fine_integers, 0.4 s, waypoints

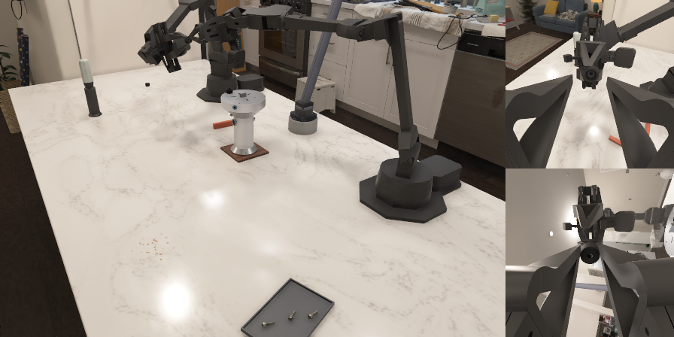R 349 -146 314, -32 88 35, -13 32 -94, 19. L 332 -100 333, 34 -88 -34, -93 -36 0, 36. Camera 831 974 565, -47 -73 -49, -84 54 0
34873,-14644,31436,-12052,-2079,3152,1878,33180,-10028,33323,17668,-12132,12407,3600

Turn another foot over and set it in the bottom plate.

34871,-14646,31429,-12050,-2083,3151,1474,34172,-12836,32189,17762,-12274,12204,3601
